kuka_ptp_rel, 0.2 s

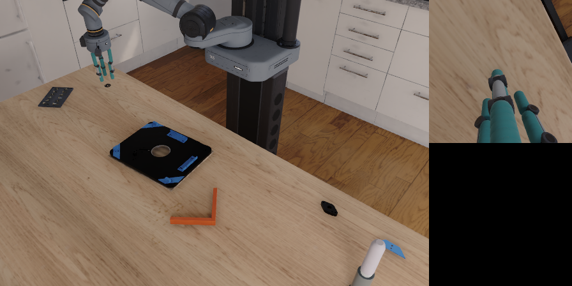R joints 16 53 59 75 -18 54 1, 364 -474 811, -4 -2 -100, -99 -14 4, 38. Torso joints 743. Base. Camera 1121 883 1651, -56 -52 -64, -68 73 0

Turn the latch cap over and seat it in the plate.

PTP_REL {A1 0.05, A2 0.90, A3 0.36, A4 -0.26, A5 2.04, A6 0.00, A7 3.23}
